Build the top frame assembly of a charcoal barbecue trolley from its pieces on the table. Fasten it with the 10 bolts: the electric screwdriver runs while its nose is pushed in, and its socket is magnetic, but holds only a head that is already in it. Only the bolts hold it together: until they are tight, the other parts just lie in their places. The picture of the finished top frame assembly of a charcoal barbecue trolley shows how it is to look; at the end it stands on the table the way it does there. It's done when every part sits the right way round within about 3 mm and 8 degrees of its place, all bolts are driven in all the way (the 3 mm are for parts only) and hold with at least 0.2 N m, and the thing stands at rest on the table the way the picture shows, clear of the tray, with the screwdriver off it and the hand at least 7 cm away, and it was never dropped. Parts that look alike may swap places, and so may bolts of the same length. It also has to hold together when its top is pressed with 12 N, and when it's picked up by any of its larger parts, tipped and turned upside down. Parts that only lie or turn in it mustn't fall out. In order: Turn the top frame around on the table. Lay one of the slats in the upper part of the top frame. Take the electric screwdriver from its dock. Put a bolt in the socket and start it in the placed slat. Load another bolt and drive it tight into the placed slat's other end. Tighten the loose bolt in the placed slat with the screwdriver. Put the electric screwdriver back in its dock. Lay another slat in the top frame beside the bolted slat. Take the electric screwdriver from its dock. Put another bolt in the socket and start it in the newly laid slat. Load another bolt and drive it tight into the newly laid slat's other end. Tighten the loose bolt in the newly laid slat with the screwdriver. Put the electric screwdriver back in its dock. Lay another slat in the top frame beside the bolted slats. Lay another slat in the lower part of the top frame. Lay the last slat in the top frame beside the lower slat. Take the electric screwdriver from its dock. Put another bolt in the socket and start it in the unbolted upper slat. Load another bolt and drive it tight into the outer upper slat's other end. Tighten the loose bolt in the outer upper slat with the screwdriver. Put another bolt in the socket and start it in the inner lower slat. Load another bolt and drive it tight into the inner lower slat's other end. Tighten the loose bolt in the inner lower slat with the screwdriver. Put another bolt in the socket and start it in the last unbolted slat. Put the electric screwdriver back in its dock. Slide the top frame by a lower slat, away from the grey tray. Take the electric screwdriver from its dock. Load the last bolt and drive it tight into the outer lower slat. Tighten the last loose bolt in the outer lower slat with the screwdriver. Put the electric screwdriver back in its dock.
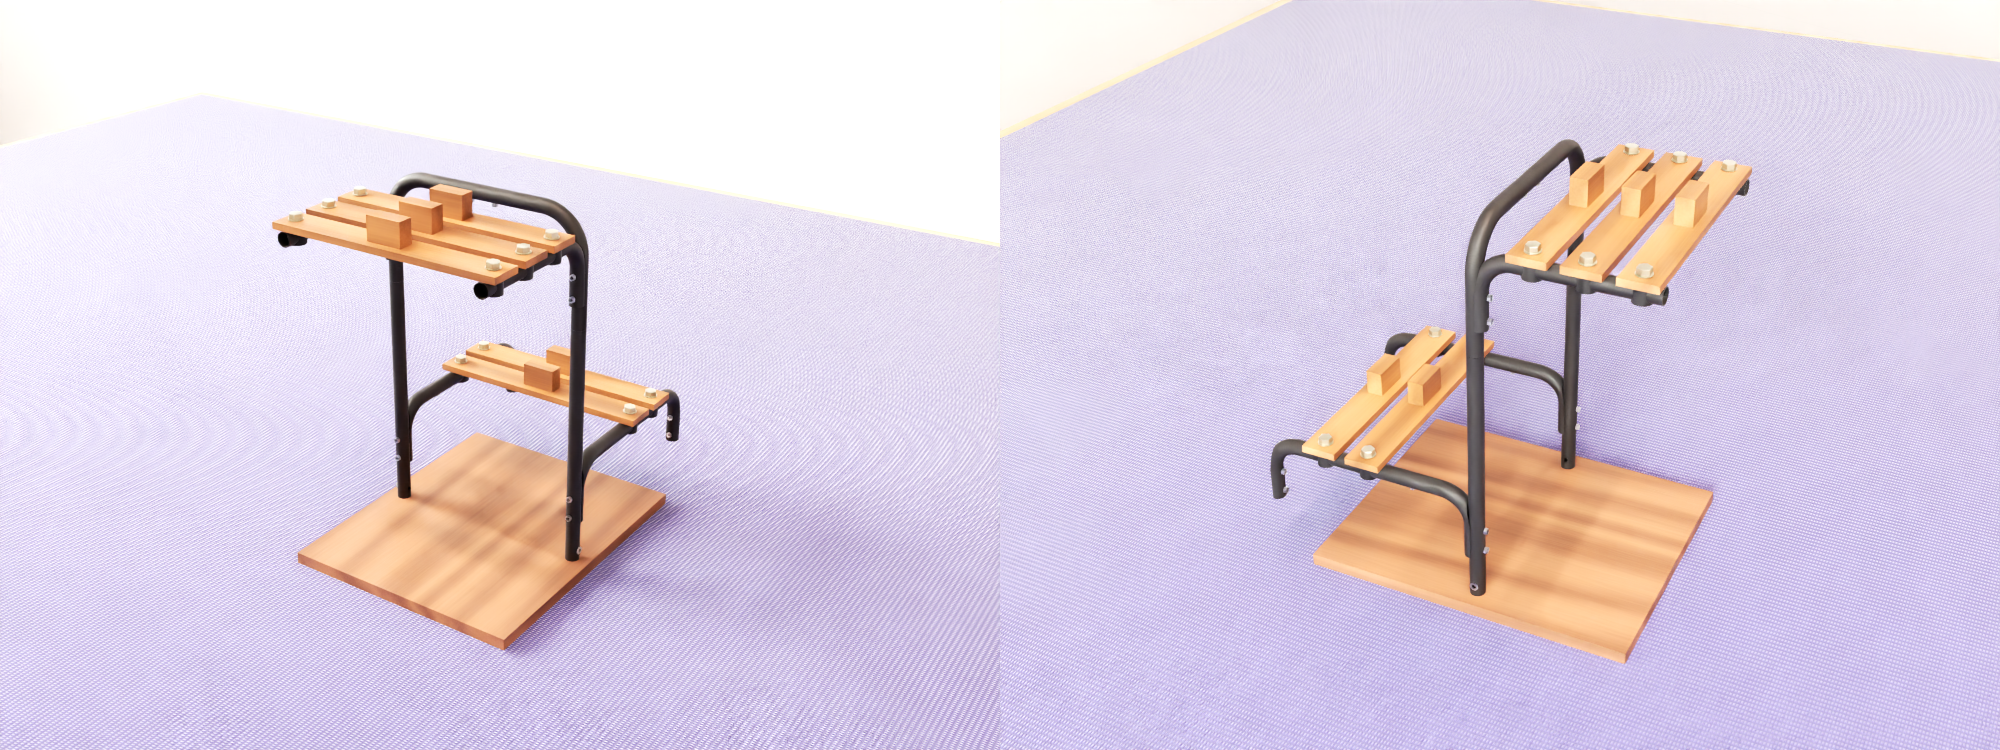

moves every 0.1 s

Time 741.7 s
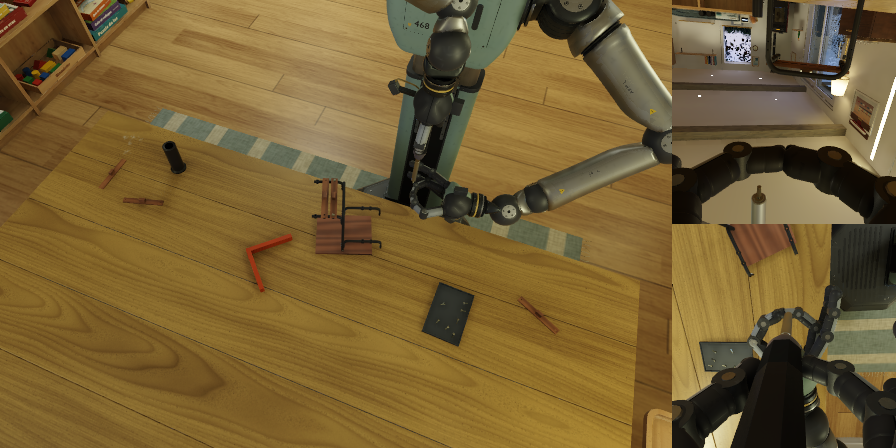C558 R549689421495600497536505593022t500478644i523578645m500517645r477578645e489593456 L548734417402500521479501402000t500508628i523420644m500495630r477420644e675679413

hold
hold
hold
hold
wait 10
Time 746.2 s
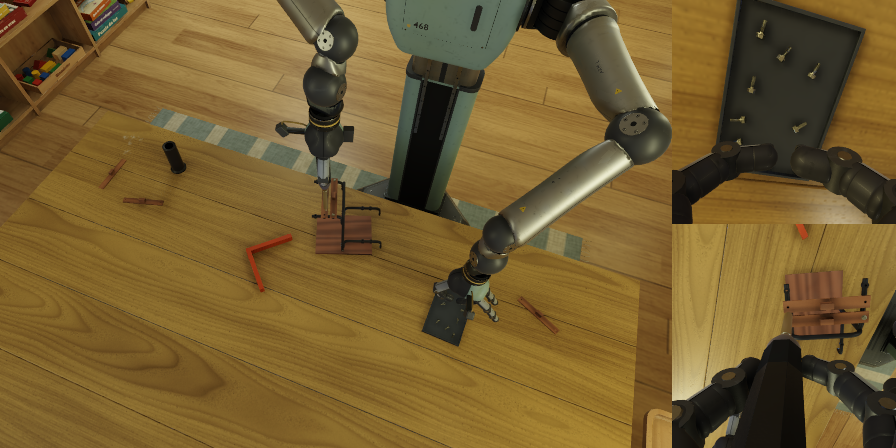C558 R496696406497600495503505600021t500478644i523578645m500517645r477578645e461600471 L576771360493600498404494529008t500513629i523397629m500488631r477400631e634650389

R501497501 L508511479495518483500r500497497e459515500
Re501501498 L509512486497514487500
L505507490498509491500
L503503495499504495500
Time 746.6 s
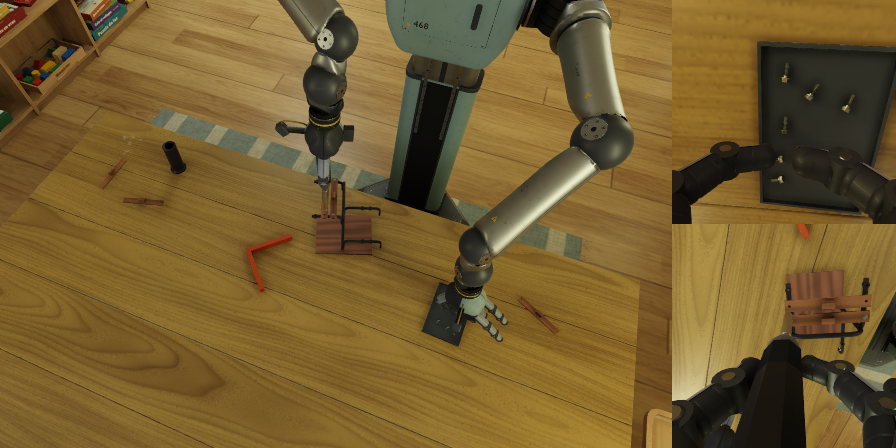C558 R496697406497600495503505600021t500478644i523578645m500517645r477578645e461598471 L579775354510599495412511546009t500514629i523397629m500488631r477398629e620654390

L502502500
hold
hold
hold
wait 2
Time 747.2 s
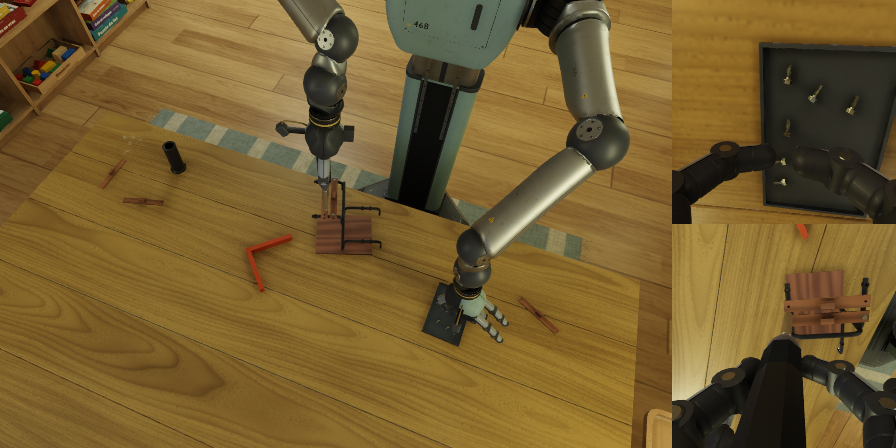C558 R496697406497600495503505600021t500478644i523578645m500517645r477578645e461599471 L579775354511599494412512546009t500514629i523397629m500488631r477397629e619654390

hold
hold
hold
hold
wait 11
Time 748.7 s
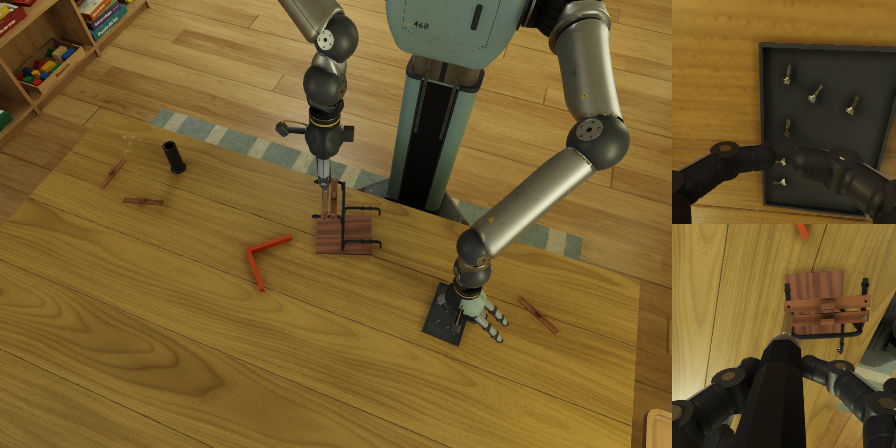C558 R496697406497600495503505600021t500478644i523578645m500517645r477578645e461599471 L579776354510599494412512546009t500514629i523397629m500488631r477397629e619654390

hold
hold
hold
hold
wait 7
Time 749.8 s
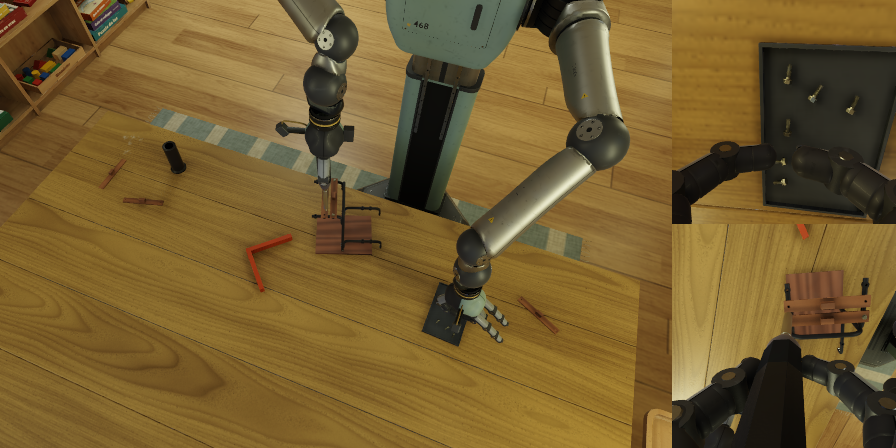C558 R496697406497600495503505600021t500478644i523578645m500517645r477578645e461599471 L579776354510599494412512546009t500514629i523397629m500488631r477397629e619654390

hold
hold
hold
hold
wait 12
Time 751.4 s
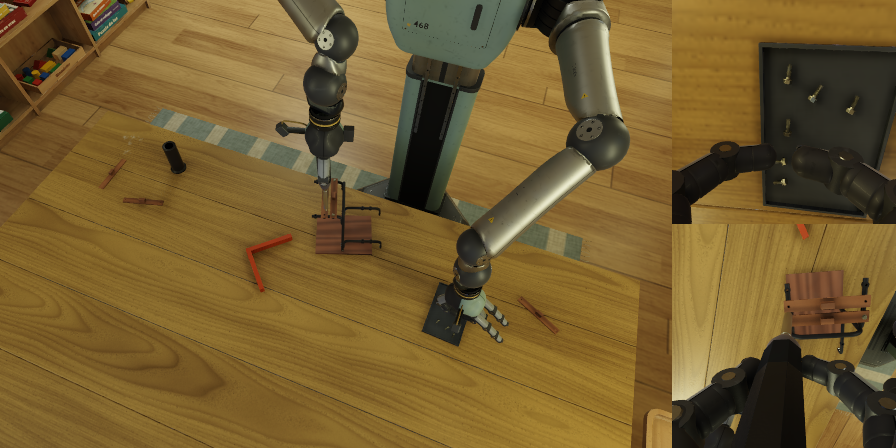C558 R496697406497600495503505600021t500478644i523578645m500517645r477578645e461599471 L579776354510599494412512546009t500514629i523397629m500488631r477397629e619654390

hold
hold
hold
hold
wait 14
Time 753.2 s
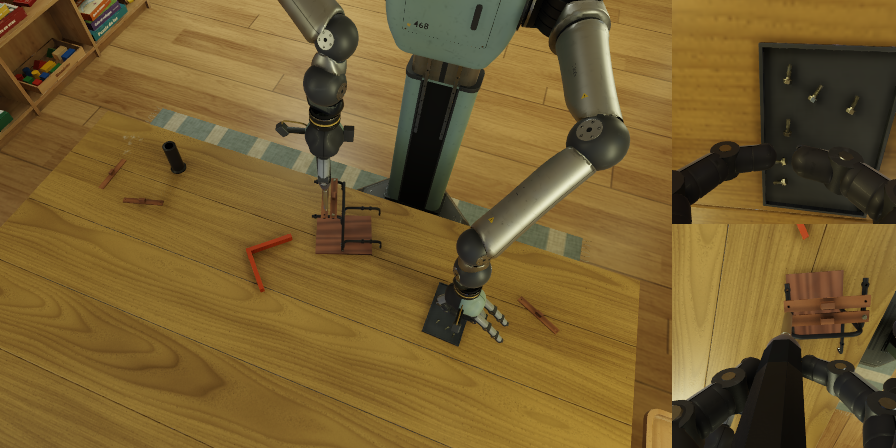C558 R496697406497600495503505600021t500478644i523578645m500517645r477578645e461599471 L579776354510599494412512546009t500514629i523397629m500488631r477397629e619654390

hold
hold
R500500501
R500503501
R499505501
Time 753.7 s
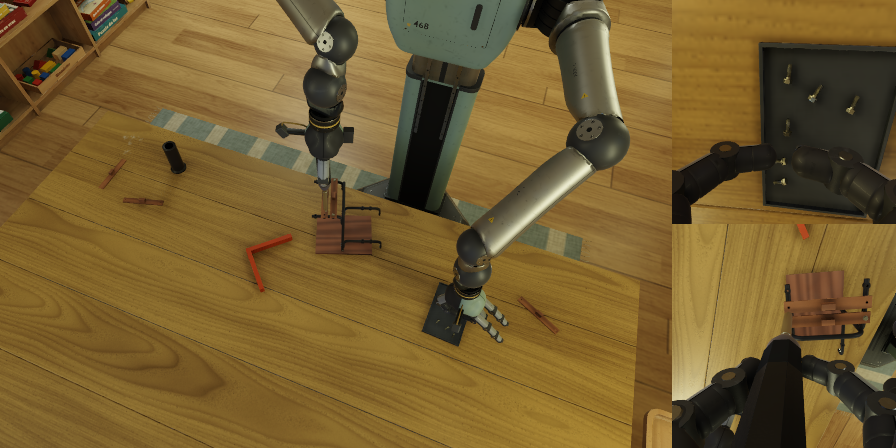C558 R496698406497600495503505600021t500478644i523578645m500517645r477578645e461599470 L579775354510599494412512546009t500514629i523397629m500488631r477397629e619654390

R498506502
R499505501
R500503501
R500501501
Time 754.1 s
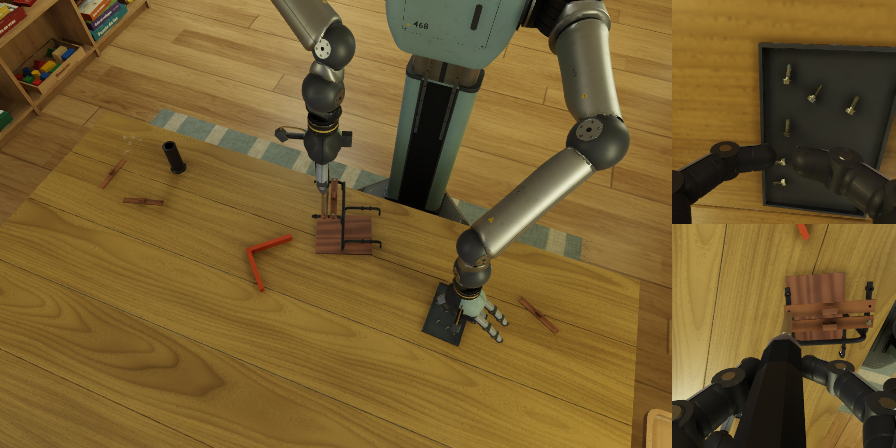C558 R495700406497600495503505600021t500478644i523578645m500517645r477578645e461601470 L579776354511599494412512546009t500514629i523397629m500488631r477397629e619654390

hold
hold
hold
hold
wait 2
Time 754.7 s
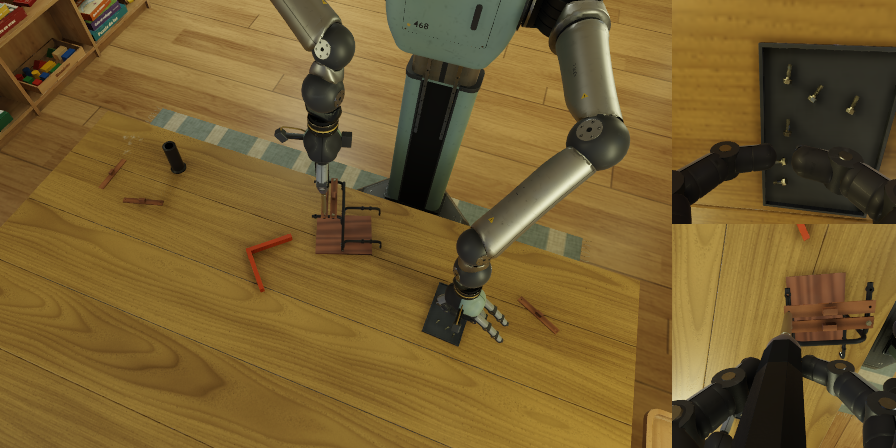C558 R495701406497600495503505600021t500478644i523578645m500517645r477578645e461601470 L579776354510599494412512546009t500514629i523397629m500488631r477397629e619654390

hold
hold
hold
hold
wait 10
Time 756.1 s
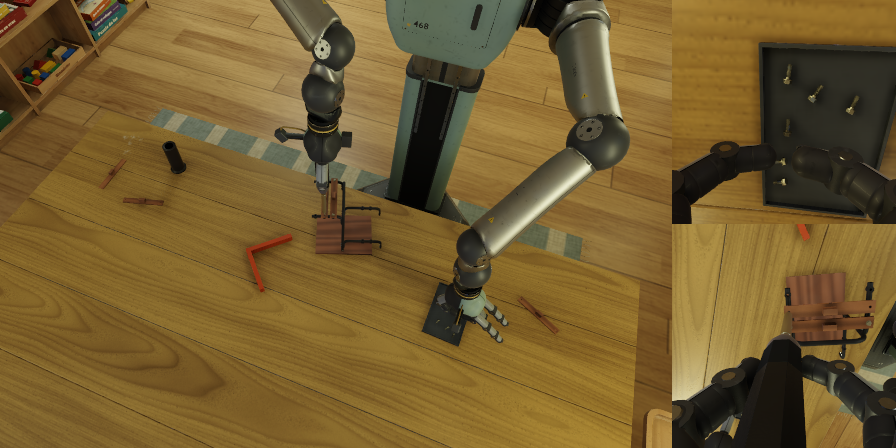C558 R495701406497600495503505600021t500478644i523578645m500517645r477578645e461601470 L579776354510599494412512546009t500514629i523397629m500488631r477397629e619654390

R501499502
R501500502
hold
R500500501
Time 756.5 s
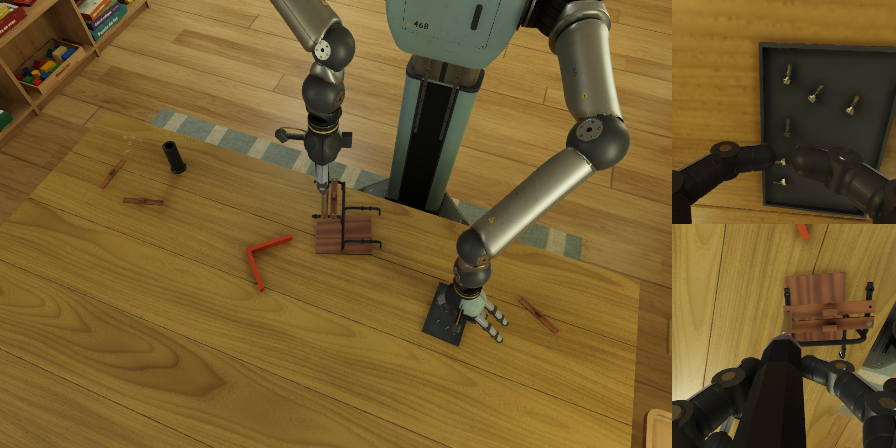C558 R495701406497600495503505600021t500478644i523578645m500517645r477578645e461601470 L579776354510599494412512546009t500514629i523397629m500488631r477397629e619654390

hold
R500500502
hold
R501500502
